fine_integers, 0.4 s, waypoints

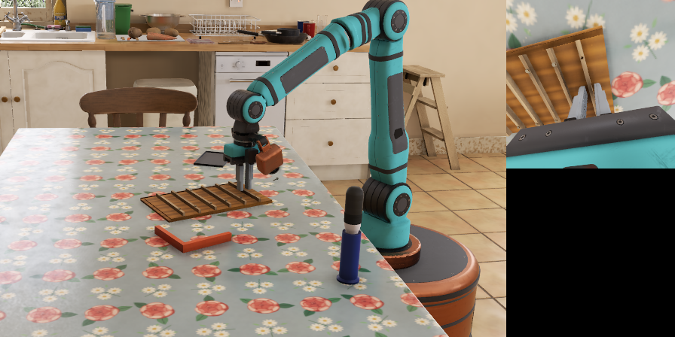R 646 -61 789, 0 0 -100, -99 17 1, 15. Base. Camera 1828 1266 1395, -64 -70 -30, -74 67 3
64561,-6096,78928,20263,-23971,-65,1528,0,0,0

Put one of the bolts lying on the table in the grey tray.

61552,-7085,82820,16953,-26175,205,2128,3,5,1
